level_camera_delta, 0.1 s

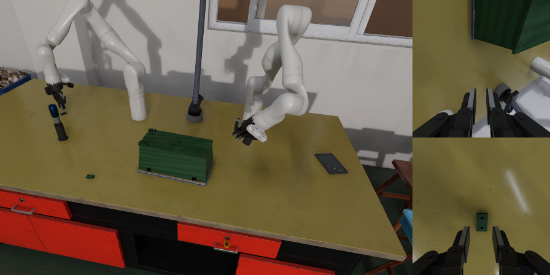R -815 747 1333, 0 100 0, 76 0 -65, 30. L 170 626 920, -47 75 47, -81 -58 12, 13. Camera 809, 3 58 82, 100 -5 0

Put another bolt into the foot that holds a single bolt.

L556513505506482473500
